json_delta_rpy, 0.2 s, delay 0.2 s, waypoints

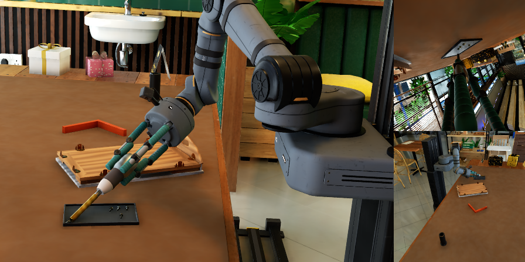R 481 -3 77, 54 70 -47, -84 43 -33, 37. Base. Camera 337 1227 528, -1 -96 -28, -100 -1 6

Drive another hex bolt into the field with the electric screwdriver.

{"arm": {"position": {"x": 1.5, "y": 1.6, "z": 1.2}, "rotation": {"roll": -0.1, "pitch": -0.1, "yaw": 0.3}, "grip": 0.15}, "base": {"forward": 0.1, "left": 0.2, "turn_left": 0.0}}
